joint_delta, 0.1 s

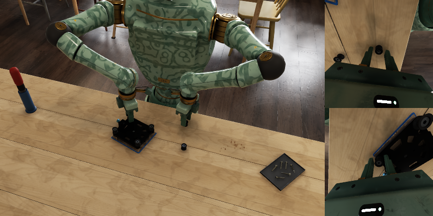R joints 111 22 -117 115 -115 77 -59, 417 -72 41, -1 0 -100, 77 64 -1, 30. L joints 115 37 -128 135 -125 72 -27, 354 160 31, 0 0 -100, -97 26 0, 34. Torso joints 227. Base. Camera 1168 294 917, -68 -20 -71, -30 95 2

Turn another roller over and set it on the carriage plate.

L491497497497489497506500 B500500500
